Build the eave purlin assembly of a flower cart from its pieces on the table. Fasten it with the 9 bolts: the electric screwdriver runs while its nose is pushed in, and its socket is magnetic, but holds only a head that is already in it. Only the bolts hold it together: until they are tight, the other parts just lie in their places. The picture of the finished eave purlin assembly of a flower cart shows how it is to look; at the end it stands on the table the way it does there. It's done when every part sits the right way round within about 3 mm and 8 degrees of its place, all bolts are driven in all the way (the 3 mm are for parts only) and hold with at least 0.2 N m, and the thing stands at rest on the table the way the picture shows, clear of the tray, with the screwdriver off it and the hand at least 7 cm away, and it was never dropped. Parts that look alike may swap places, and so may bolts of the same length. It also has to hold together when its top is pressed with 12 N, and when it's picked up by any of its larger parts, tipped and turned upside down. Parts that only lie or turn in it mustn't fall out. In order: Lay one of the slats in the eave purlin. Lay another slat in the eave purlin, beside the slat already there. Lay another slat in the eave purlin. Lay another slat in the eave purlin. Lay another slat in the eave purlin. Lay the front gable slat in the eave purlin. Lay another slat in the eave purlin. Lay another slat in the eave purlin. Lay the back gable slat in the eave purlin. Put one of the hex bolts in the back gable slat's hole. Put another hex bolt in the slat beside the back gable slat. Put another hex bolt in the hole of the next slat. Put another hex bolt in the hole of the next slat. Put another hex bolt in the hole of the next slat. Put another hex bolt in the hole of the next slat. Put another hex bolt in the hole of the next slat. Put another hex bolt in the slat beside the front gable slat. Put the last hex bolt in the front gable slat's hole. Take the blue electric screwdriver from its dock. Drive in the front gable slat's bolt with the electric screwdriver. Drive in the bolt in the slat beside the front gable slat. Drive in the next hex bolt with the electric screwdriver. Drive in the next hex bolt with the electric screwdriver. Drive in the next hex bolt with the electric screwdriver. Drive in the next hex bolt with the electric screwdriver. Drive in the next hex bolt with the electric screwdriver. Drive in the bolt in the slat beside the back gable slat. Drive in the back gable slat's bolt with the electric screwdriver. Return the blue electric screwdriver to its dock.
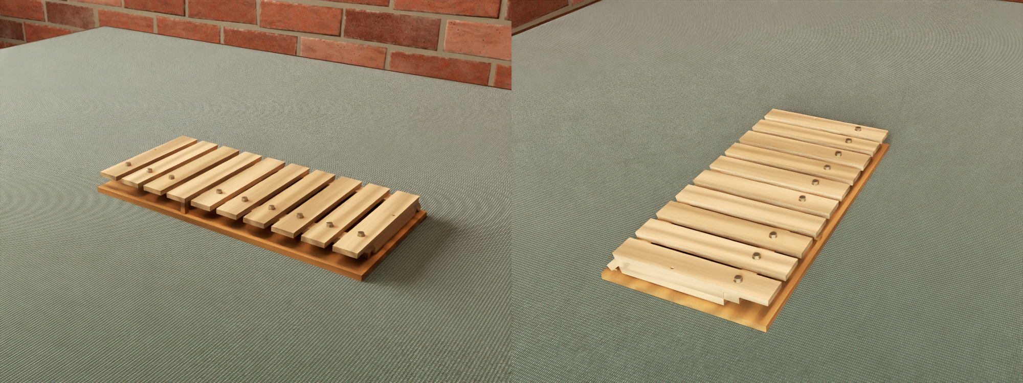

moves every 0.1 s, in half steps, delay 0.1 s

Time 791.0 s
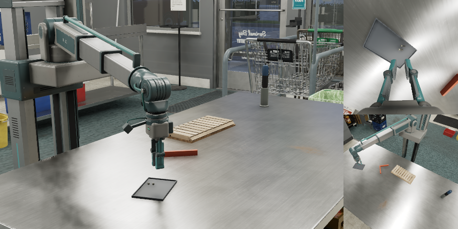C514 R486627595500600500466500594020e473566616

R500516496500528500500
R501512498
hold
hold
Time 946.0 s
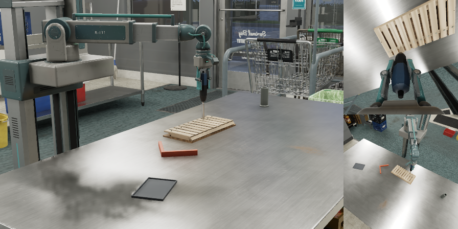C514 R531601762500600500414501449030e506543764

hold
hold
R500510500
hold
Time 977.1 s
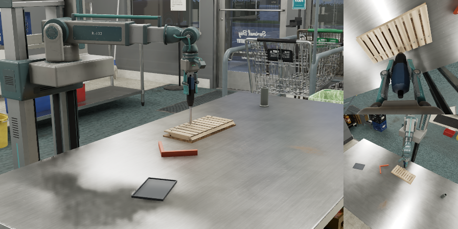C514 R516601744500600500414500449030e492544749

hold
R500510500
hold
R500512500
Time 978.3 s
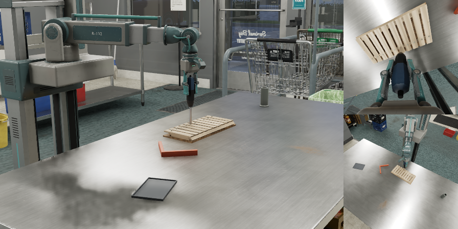C514 R516602744500600500414500449030e492544749

R503510499
hold
R503510499
hold
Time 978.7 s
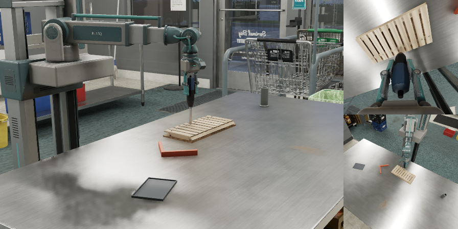C514 R516602744500600500414500449030e492544749

hold
R500510500
hold
R500510500
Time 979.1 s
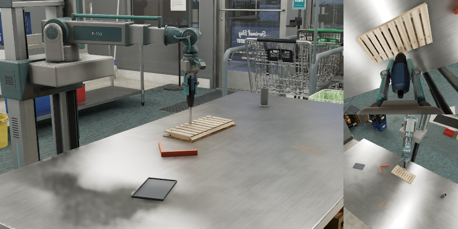C514 R516602744500600500414500449030e492544749

hold
hold
hold
hold
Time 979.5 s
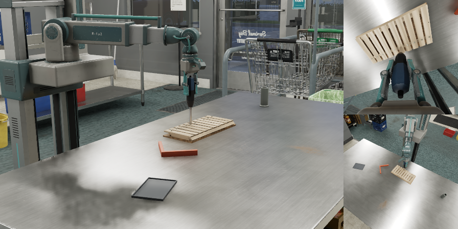C514 R516602744500600500414500449030e492544749

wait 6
R501504498501500498500
R497496496503500495500
R488492488511500487500
R475494479518500477500
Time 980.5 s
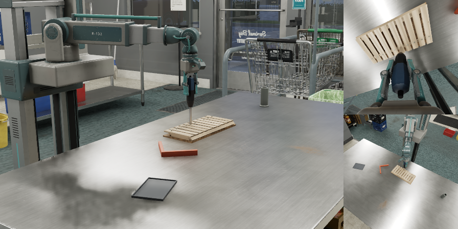C514 R516602744500600501414501449030e492544749

R464502469526500470500
R455506465528500465500
R456510463528502465500
R458512464526500468500
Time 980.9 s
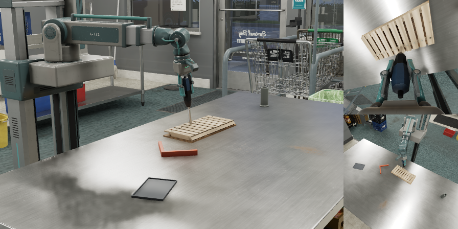C514 R511602740515598513415519450030e479545740

R467512471521500475500
R478510481515500483500
R486502491
R495494497
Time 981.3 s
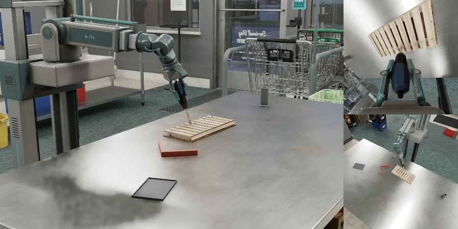C514 R505604735530592526420539454030e466549731

R498484499499500502500
R504476502495500506500
R507472503489500513500
R512472508481500520500
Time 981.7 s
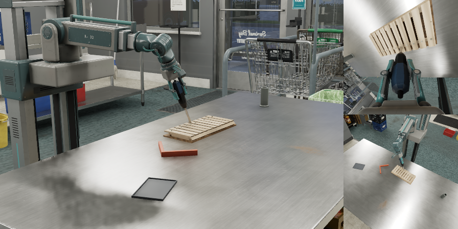C514 R505602734530592526420539455030e466548731

R515476514479500525500
R518480518474500530500
R520484519474500532500
R521490517474500530500
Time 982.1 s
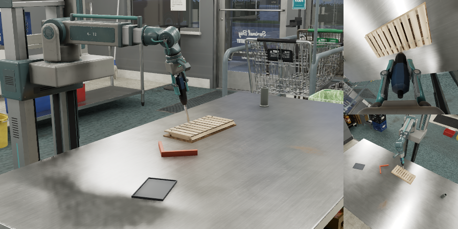C514 R507598736518597516416524451030e473542736

R517494515479500525500
R513500511484500519500
R508500506490500511500
R503500504
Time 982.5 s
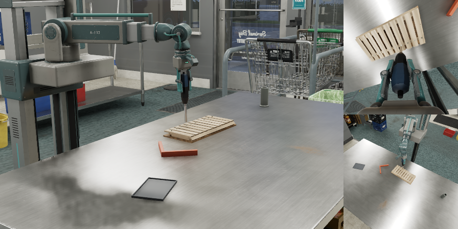C514 R510597739503600503414504449030e484540744

hold
hold
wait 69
R502500496
R505504494
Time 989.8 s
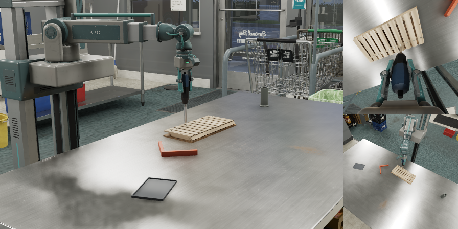C514 R510598739501600501414502449030e486540745

R505506494
R505506494
R502506496
R502506496
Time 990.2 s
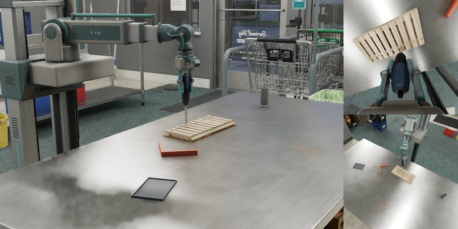C514 R511599738501600501414502449030e486541744

R501508498
R500510500
R500510500
R500510500
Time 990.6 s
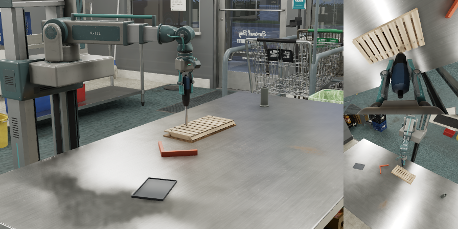C514 R511600738501600501414502449030e487542744

R500512500
R501512498
R503512499
hold
